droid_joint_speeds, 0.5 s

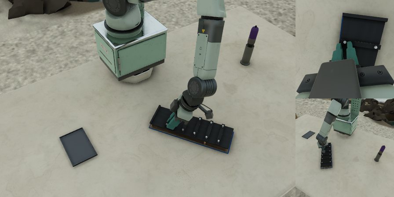R joints -26 62 -28 105 14 35 124, 404 -61 44, -25 -33 -91, -79 61 0, 14. Camera 944 -500 898, -59 36 -72, 53 85 -1

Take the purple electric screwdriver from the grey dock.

[-0.06, -0.15, -0.04, 0.09, -0.03, 0.04, -0.02, 0.85]
